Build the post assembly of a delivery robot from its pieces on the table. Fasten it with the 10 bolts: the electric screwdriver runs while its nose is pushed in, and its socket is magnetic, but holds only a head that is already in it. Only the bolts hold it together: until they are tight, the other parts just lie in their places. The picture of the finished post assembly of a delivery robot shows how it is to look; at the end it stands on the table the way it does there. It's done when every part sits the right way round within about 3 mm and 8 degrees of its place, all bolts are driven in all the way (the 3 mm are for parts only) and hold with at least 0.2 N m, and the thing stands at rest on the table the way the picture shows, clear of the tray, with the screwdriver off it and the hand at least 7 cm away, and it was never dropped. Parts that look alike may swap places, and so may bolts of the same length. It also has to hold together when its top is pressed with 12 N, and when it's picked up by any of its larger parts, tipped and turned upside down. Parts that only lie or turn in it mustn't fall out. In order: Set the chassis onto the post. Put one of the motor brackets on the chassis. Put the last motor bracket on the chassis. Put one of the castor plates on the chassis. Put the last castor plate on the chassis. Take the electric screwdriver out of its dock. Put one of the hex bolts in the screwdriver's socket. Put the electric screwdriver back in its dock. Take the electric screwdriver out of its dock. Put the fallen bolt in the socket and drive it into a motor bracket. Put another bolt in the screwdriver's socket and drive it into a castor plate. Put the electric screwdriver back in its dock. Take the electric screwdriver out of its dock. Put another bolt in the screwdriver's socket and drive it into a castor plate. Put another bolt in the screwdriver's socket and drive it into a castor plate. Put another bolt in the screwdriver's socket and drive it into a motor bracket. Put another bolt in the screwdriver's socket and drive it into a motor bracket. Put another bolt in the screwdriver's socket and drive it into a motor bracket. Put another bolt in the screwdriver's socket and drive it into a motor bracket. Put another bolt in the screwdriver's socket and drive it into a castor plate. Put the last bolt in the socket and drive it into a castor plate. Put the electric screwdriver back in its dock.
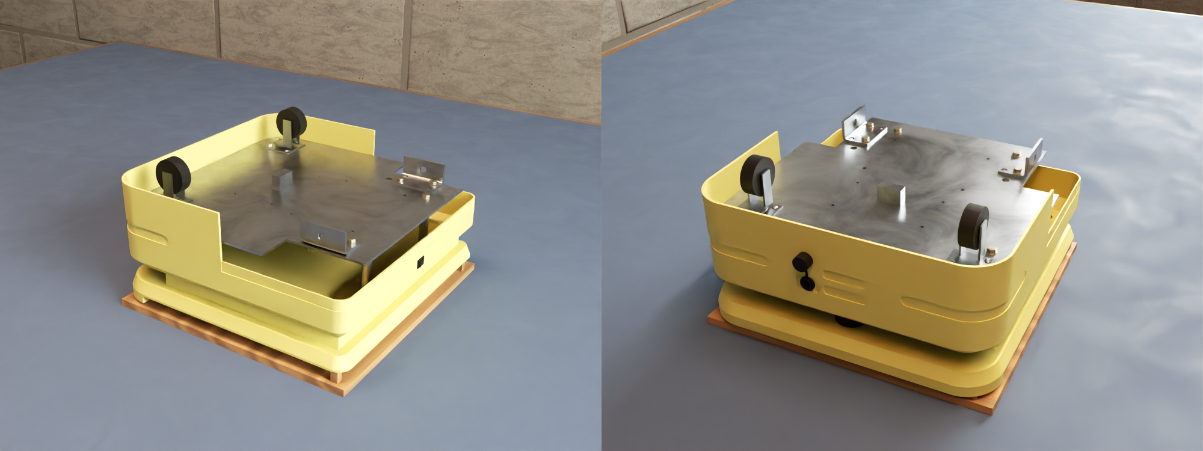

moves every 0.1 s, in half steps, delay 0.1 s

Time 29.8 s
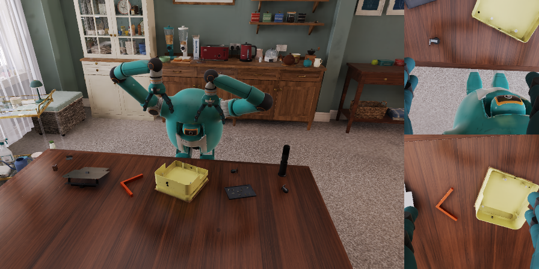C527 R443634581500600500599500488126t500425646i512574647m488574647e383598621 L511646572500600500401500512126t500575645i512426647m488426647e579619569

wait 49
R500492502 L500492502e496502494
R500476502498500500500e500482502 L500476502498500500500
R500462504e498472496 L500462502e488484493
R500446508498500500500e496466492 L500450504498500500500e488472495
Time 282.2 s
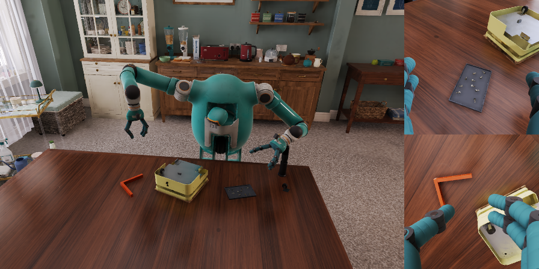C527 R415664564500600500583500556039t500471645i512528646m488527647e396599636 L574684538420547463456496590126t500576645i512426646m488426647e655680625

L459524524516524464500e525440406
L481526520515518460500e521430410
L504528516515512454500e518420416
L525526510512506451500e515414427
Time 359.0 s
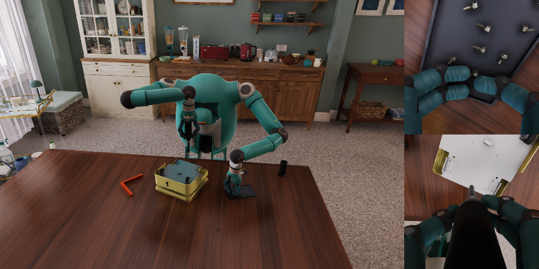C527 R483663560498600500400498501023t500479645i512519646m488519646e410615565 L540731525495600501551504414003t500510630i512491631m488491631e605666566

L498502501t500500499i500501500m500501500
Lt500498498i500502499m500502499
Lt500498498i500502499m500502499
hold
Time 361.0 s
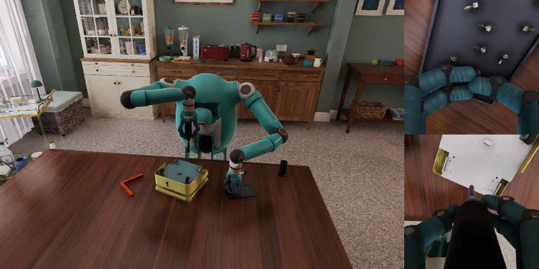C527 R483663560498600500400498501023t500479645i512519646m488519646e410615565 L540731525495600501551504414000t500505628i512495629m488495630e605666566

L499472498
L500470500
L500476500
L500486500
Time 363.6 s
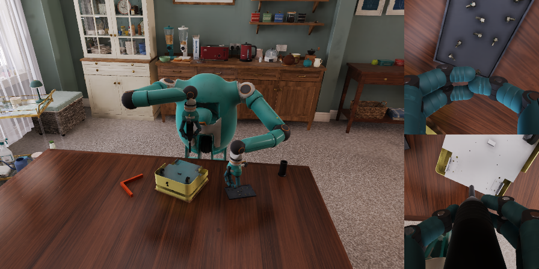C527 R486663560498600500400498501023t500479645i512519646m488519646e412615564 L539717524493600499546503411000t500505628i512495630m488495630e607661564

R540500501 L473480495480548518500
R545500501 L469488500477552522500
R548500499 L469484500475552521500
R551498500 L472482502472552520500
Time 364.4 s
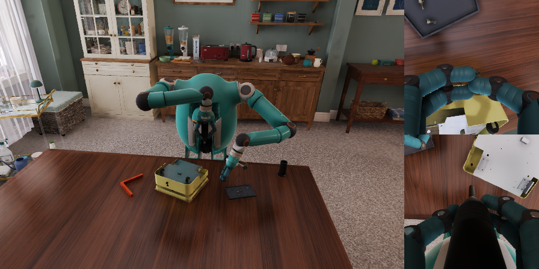C527 R506663560499600500400499501023t500479645i512519646m488519646e431615557 L526709525457588481477469408000t500505628i512495630m488495630e616659571

R547500502 L484502526465546519500
R547500502 L485502529462546518500t500498499i500502499m500502499
R547500502 L491502531460544519500
R547500502 L493502537459542520500t500497498i500503499m500503499e536496543
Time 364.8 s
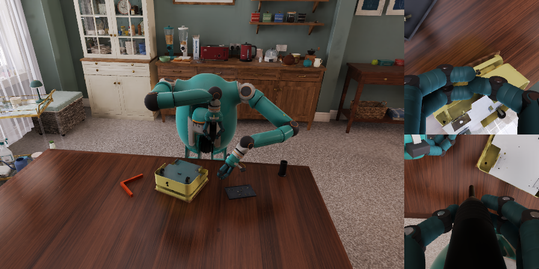C527 R517664560499600500400499501023t500479645i512519646m488519646e442614556 L522709530438575477454442433000t500505628i512496630m488495629e623661579

R547502502 L496502542459540520500t500496498
R543504502 L499502545457538521500m500503499
R534504501 L502502546455534522500t500495497i500504498m500504498
R521506501 L506502539460526519500t500495497e527476523
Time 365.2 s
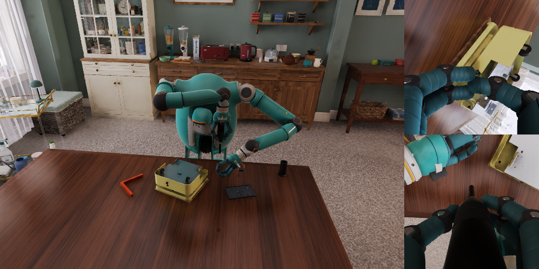C527 R527665561499600500400499501023t500479645i512519646m488519646e452614556 L521709540421556477451418470000t500504628i512496630m488496630e631660588

R509506500 L508504531468518516500t500494496i500505497m500504497e518488523
R502506499 L508506525470514512500e511526546
R502506499 L507506528470514512500m500505498
R501510502 L511510532469514515500t500494496i500506497m500505498
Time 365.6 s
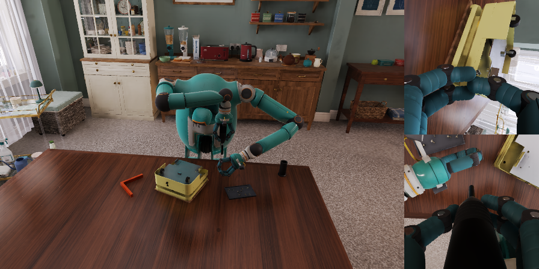C527 R529667560499600500400499501023t500479645i512519646m488519646e455615555 L523710547411540476459409501000t500504628i512496630m488497629e635663600

R501508502 L515510535464514517500t500493496
R501508502 L519510540459512520500t500494496e461598635
R500510500 L529504546450510522500t500495497m500504498
R500510500 L532498549449506523500i500504498m500503498
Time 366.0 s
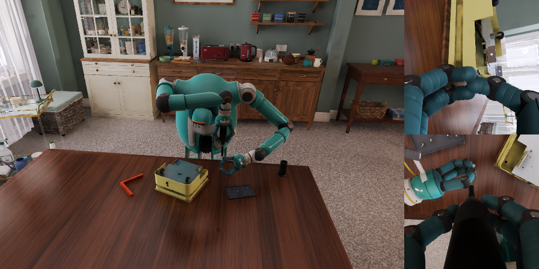C527 R529669561499600500400499501023t500479645i512519646m488519646e455616555 L527711555406522476472408527000t500504628i512497630m488497630e631678620

R501508502 L516488537454504520500
R501508502 L494484520468502516500t500496497
L485488505484500508500
R497502499 L484496499
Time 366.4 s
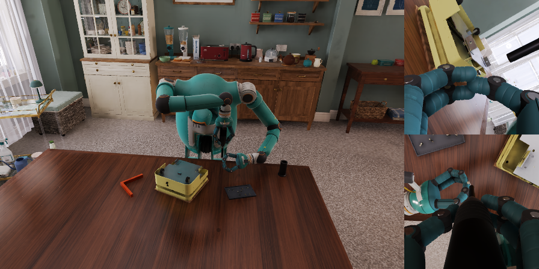C527 R529672561499600500400499501023t500479645i512519646m488519646e455618555 L529708561403502474484417553000t500504628i512497630m488497630e620689641

hold
L496500500
hold
hold
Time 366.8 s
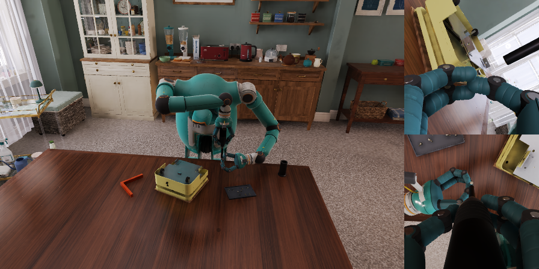C527 R529672561499600500400499501023t500479645i512519646m488519646e455618555 L527708561403502474484418554000t500504628i512497630m488497630e619690640

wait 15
L502496499
L501492497
L500486496
L500482496
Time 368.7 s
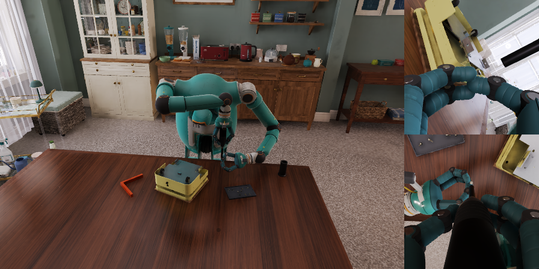C527 R529672561499600500400499501023t500479645i512519646m488519646e455618555 L527706561403502474484418554000t500504628i512497630m488497630e619690640

L500484496
L501490497
L501494497
hold
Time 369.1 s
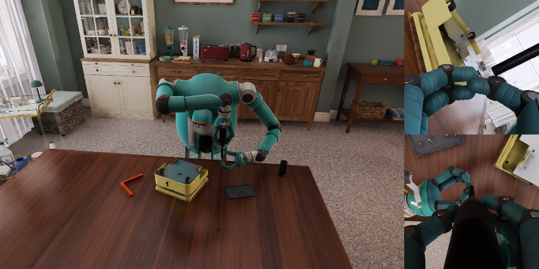C527 R529672561499600500400499501023t500479645i512519646m488519646e455618555 L527704560403502474484418554000t500504628i512497630m488497630e620689639

hold
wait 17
L501500502
L500498504
L499494507
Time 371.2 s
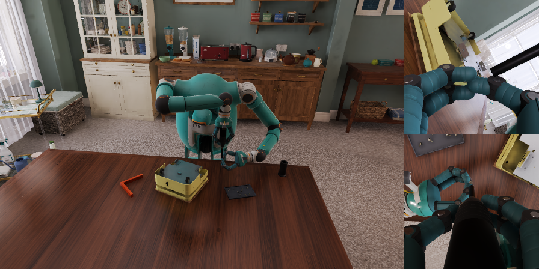C527 R529672561499600500400499501023t500479645i512519646m488519646e455618555 L528703560403502474484418554000t500504628i512497630m488497630e621689639

L498490510
L500490509
L500492504
hold
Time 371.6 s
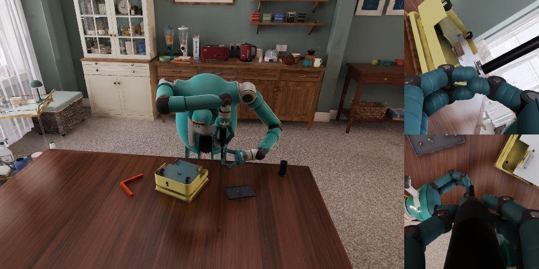C527 R529672561499600500400499501023t500479645i512519646m488519646e455618555 L527701562403502474484417554000t500504628i512497630m488497630e621688640

L500498500
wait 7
L500496500
hold
L500496500
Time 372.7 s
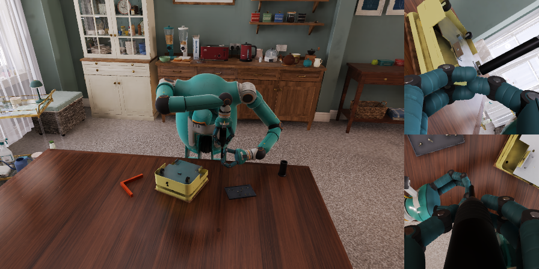C527 R529672561499600500400499501023t500479645i512519646m488519646e455618555 L527701562403502474484417554000t500504628i512497630m488497630e622688640

R500498500500480500500 L500496500
R501498502500436500500t500530485
R499500503500404500500
R498500501500396500500
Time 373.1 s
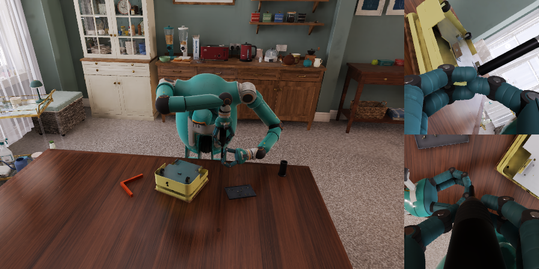C527 R529672561499600499402499479022t500479645i512519646m488519646e455618555 L527700562403502474484417554000t500504628i512497630m488497630e622688640

R499498498500436500500
R500498500500518500500
R500498500500580500500 L500500500
R501498497500604500500
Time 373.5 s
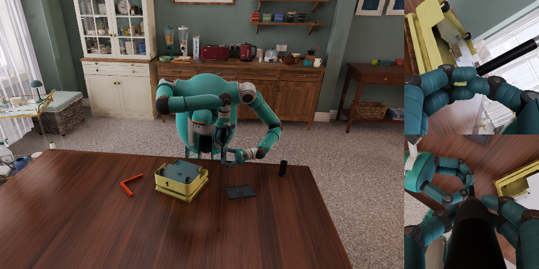C527 R529672561499600499416499445023t500479645i512519646m488519646e455619555 L527700562403502474484418554000t500504628i512497630m488497630e622687640

R501498497500610500500
R502498499500610500500
R500498500500608500500 Li500504498
R500498500500604500500
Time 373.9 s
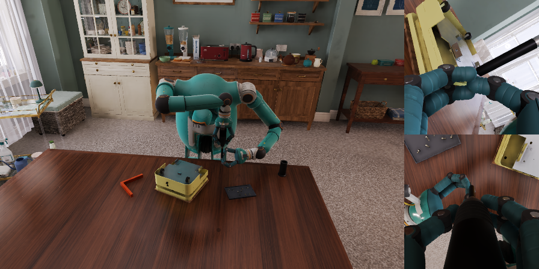C527 R529672561499600500403499523023t500479645i512519646m488519646e455617555 L527700562403502474484418554000t500504628i512497630m488497630e622687640

R500498500500564500500
R500498500500482500500 L498498501
R500498500500420500500
R500500500500396500500
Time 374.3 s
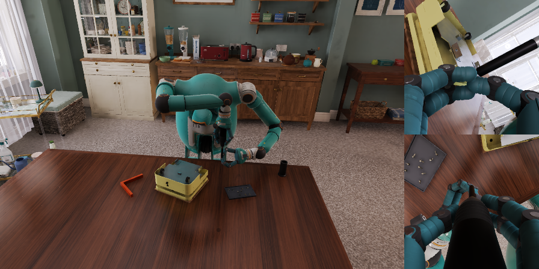C527 R529672561499600501418499557022t500479645i512519646m488519646e455617555 L527700562403502474484417554000t500504628i512497630m488497630e622687640

R500498500500392500500
R500498500500390500500
R499498503500390500500
R499500503499396498500 L502500499
